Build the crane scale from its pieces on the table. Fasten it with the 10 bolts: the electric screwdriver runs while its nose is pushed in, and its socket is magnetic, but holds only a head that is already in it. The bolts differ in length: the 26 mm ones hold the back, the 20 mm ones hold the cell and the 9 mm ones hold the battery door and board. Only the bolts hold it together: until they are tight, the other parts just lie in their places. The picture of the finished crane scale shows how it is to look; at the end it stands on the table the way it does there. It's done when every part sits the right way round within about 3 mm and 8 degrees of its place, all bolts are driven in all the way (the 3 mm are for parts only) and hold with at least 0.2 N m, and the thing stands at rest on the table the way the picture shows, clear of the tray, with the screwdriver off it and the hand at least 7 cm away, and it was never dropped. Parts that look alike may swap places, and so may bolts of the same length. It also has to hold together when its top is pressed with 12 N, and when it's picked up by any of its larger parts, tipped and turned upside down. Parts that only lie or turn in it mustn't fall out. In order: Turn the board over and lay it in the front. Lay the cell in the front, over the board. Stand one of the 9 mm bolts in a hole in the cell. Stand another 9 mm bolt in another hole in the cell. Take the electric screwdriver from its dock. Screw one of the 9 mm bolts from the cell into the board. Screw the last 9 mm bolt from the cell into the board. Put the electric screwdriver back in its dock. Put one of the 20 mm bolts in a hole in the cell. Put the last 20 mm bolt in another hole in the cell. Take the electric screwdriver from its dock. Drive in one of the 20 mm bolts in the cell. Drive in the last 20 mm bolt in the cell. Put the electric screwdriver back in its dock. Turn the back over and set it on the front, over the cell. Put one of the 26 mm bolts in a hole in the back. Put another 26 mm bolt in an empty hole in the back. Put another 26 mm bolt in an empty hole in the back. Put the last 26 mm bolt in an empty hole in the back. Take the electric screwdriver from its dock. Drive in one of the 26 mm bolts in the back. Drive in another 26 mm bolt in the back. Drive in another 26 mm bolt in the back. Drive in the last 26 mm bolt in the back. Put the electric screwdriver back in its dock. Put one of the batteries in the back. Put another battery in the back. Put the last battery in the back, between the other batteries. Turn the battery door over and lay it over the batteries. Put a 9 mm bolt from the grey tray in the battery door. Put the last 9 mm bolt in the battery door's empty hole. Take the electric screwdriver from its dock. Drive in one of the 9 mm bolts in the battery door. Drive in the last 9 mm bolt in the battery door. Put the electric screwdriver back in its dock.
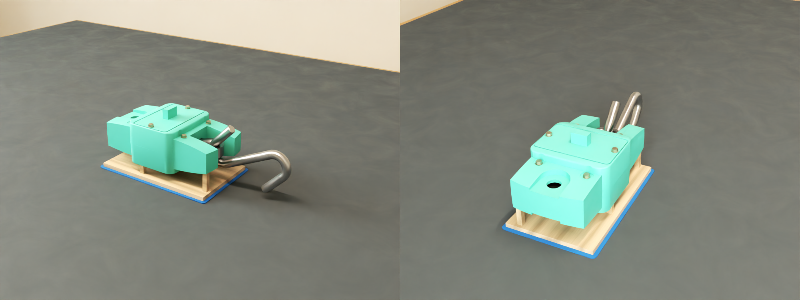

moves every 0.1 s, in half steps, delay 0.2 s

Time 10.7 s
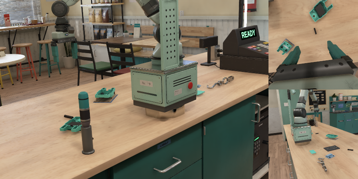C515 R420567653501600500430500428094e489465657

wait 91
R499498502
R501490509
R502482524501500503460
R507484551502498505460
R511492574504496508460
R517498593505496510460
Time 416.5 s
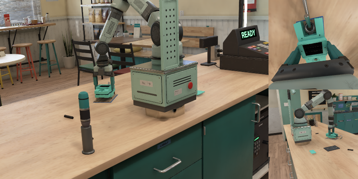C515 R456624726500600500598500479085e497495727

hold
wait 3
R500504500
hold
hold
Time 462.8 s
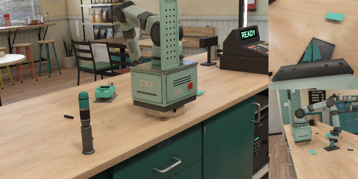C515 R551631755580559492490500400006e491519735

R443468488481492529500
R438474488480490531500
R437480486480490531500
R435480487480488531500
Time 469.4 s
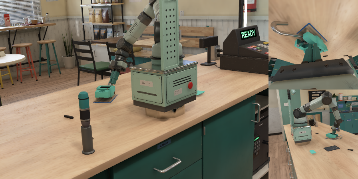C515 R466619736465585461575500433006e539508745

hold
Re513510505
hold
R498500499499500502500
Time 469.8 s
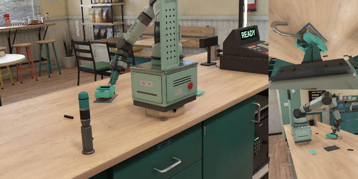C515 R466619736465586461575500433006e539508745

hold
hold
hold
hold
hold
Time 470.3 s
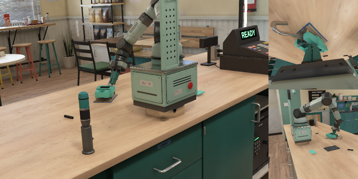C515 R465619736465585461575500433006e541510746

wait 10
R502502501
R502504501
R499504502
R499504502
R500504500
hold
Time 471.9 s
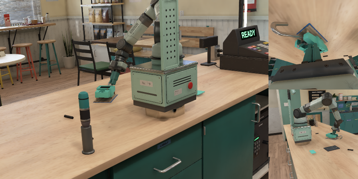C515 R465619736465585461575500433006e541510746

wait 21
R500502500500500500514
R500502500500500500505
hold
hold
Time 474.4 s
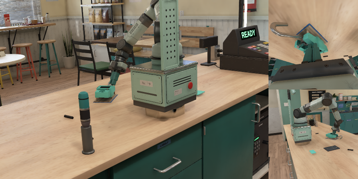C515 R466620736465585461575500433006e541511746

hold
hold
hold
hold
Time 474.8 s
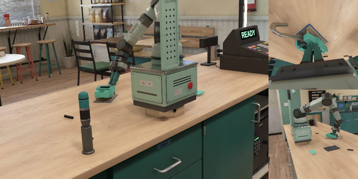C515 R466620736465585461575500433011e541511746

hold
hold
hold
hold
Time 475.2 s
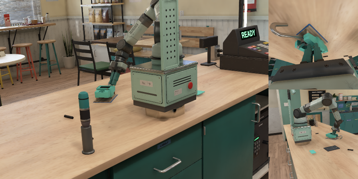C515 R466620736465585461575500433011e541511746

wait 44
R500494500
R501484498500500500504
R508470501500498500500
R520458503498496499500
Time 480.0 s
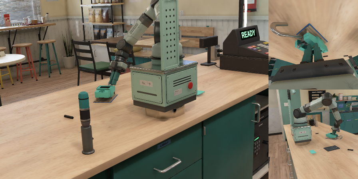C515 R466619736465585461575500433011e541511746

R547460506496492501500
R578472513493488502500
R599488519490486503500
R604500519488484504500
